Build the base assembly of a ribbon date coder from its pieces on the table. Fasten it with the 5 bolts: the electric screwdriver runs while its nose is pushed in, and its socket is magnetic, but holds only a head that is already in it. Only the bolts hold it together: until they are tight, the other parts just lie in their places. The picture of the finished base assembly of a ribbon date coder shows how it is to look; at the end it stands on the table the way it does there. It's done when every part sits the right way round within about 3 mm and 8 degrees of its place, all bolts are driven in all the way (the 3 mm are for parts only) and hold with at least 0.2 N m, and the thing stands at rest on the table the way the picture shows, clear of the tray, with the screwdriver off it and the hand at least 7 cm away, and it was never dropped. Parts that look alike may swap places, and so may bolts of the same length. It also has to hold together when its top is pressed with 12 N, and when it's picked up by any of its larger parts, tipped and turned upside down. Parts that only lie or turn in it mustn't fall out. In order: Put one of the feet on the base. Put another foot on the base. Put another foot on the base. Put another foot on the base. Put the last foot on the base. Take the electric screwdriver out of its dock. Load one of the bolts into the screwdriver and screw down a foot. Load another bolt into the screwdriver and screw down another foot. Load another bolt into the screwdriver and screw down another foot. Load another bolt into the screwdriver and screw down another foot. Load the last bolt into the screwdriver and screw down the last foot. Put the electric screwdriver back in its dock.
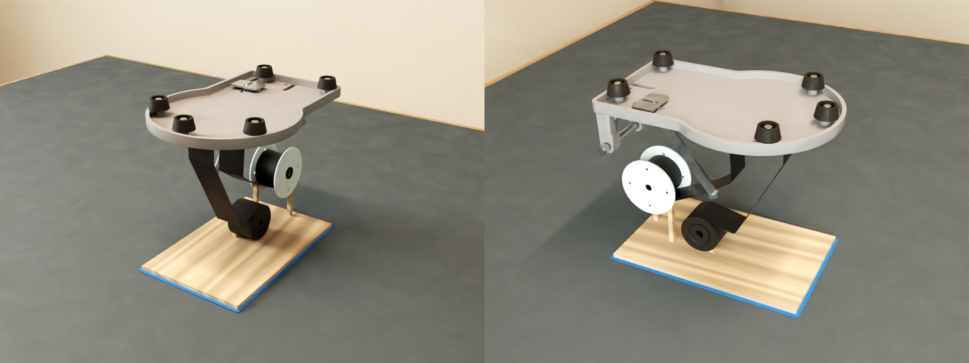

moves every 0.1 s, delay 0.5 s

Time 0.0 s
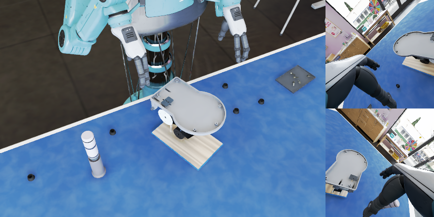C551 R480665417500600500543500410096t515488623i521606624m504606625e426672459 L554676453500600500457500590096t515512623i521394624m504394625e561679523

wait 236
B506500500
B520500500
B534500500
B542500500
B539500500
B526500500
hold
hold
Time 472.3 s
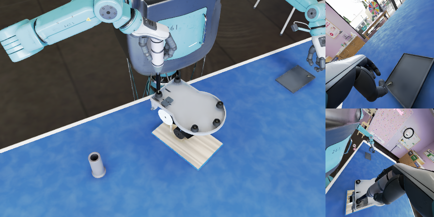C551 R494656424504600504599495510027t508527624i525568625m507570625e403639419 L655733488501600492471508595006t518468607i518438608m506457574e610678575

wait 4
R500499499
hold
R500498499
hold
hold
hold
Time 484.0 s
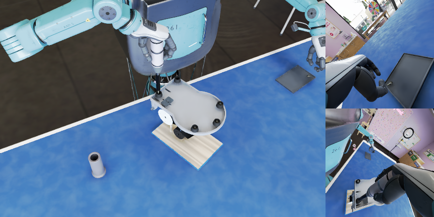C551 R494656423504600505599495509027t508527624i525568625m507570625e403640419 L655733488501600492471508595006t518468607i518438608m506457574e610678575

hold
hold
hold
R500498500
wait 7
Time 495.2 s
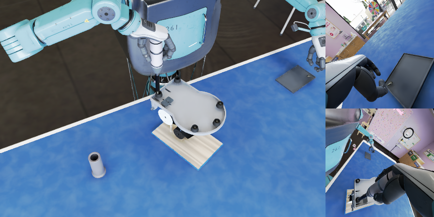C551 R493656422504600505599495509027t508527624i525568625m506570625e403640419 L655733488501600492471508595006t518468607i518438608m506457574e610678575

hold
hold
Rt503517495
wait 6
R500499501
R500500501
R500502501
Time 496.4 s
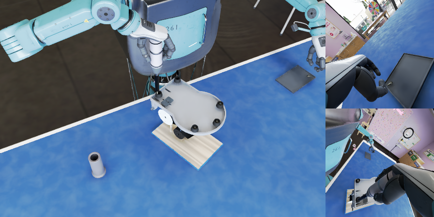C551 R493656422504600505599495509027t507527624i525568625m506570625e403640419 L655733488501600492471508595006t518468607i518438608m506457574e610678575

R500503500
R500499500t503516496
hold
R500499500
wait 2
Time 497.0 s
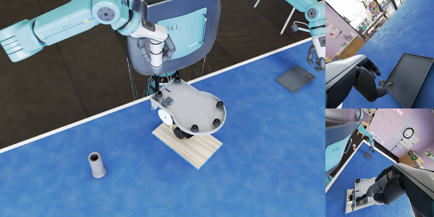C551 R493656423505600504599495509027t507527623i525568625m506570625e403640419 L655733488501600492471508595006t518468607i518438608m506457574e610678575

hold
hold
hold
hold
hold
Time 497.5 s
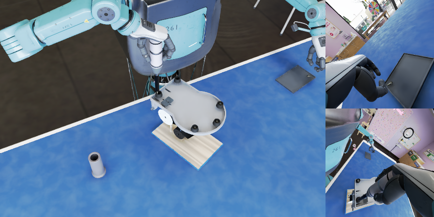C551 R493656423504600505599495509027t507527624i525568625m506570625e403640419 L655733488501600492471508595006t518468607i518438608m506457574e610678575

hold
hold
hold
hold
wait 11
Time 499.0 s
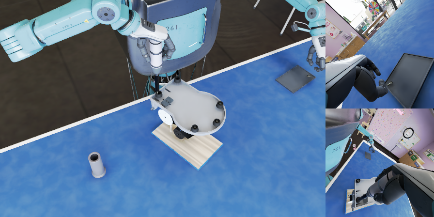C551 R493656423504600505599495509027t507527624i525568625m506570625e403640419 L655733488501600492471508595006t518468607i518438608m506457574e610678575

hold
hold
hold
Rt504517496
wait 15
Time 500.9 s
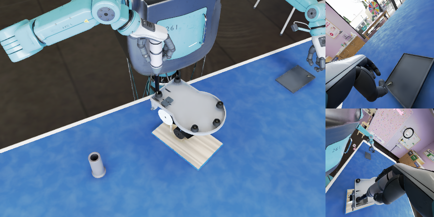C551 R493656423504600504599495509027t508527624i525568625m506570625e403640419 L655733488501600492471508595006t518468607i518438608m506457574e610678575

hold
hold
hold
hold
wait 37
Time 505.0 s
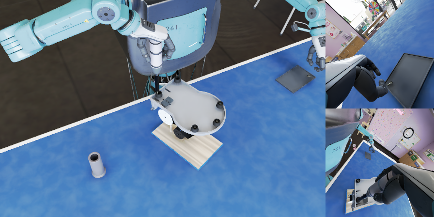C551 R493656423504600504599495509027t508527624i525568625m506570625e403640419 L655733488501600492471508595006t518468607i518438608m506457574e610678575

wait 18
Rt503517496
hold
hold
hold
hold
hold
hold
hold
hold
hold
hold
hold
Rt503517495
hold
hold
hold
hold
Rt504517496
hold
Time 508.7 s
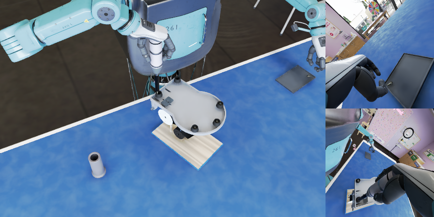C551 R493656423504600504599495509027t507527624i525568625m506570625e403640419 L655733488501600492471508595006t518468607i518438608m506457574e610678575

hold
hold
hold
hold
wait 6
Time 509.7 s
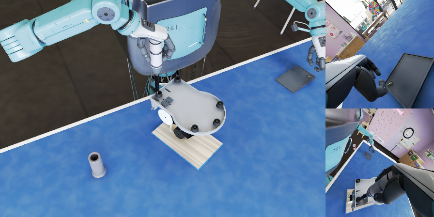C551 R493656423504600504599495509027t507527624i525568625m506570625e403640419 L655733488501600492471508595006t518468607i518438608m506457574e610678575

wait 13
Rt504517495
hold
hold
hold
hold
hold
hold
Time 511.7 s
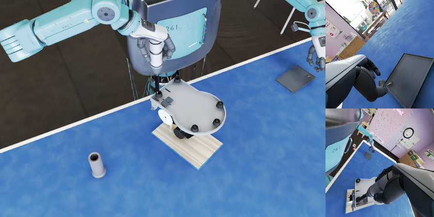C551 R493656423504600504599495509027t507527624i525568625m506570625e403640419 L655733488501600492471508595006t518468607i518438608m506457574e610678575

hold
hold
hold
hold
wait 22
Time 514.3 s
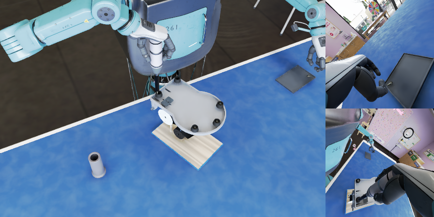C551 R493656423504600505599495509027t507527623i525568625m506570625e403640419 L655733488501600492471508595006t518468607i518438608m506457574e610678575

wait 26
Rm500491496
hold
hold
hold
hold
Rt504517496
hold
hold
hold
hold
hold
hold
Rm500491497
R499498500
R499498501
R501497501
R503498501
R503499500
R503499500
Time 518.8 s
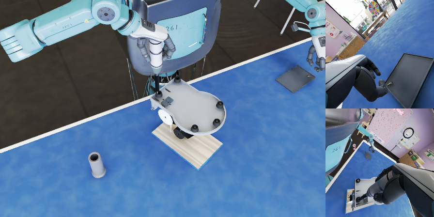C551 R493656423504600505599495509027t508527624i525568625m507570625e403640419 L655733488501600492471508595006t518468607i518438608m506457574e610678575

hold
R501499500
hold
hold
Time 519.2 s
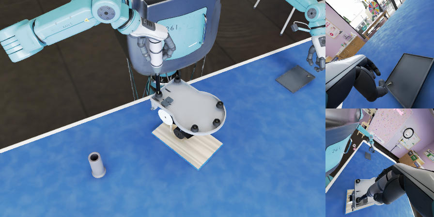C551 R493656423504600504599495510027t508527624i525568625m507570625e403640419 L655733488501600492471508595006t518468607i518438608m506457574e610678575

hold
hold
hold
hold
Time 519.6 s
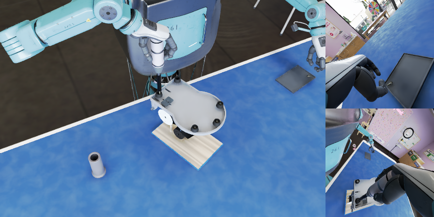C551 R494656423504600504599495509027t508527624i525568625m507570625e404640418 L655733488501600492471508595006t518468607i518438608m506457574e610678575

hold
hold
hold
hold
hold
hold
Rt504518495
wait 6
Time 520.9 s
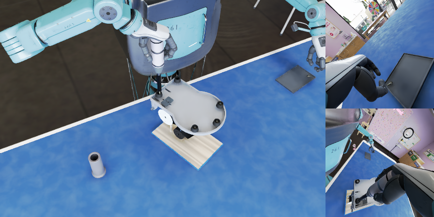C551 R494656423504600505599495509027t508527624i525568625m507570625e404640418 L655733488501600492471508595006t518468607i518438608m506457574e610678575

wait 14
R501499500
hold
R501499500
hold
hold
hold
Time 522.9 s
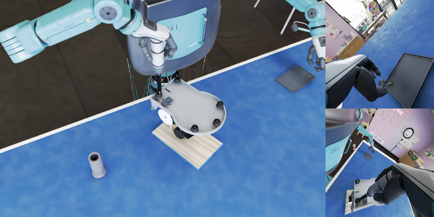C551 R494656423504600505599495509027t508527624i525568625m507570625e404640418 L655733488501600492471508595006t518468607i518438608m506457574e610678575

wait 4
Ri498494499
hold
hold
Ri499493498
hold
hold
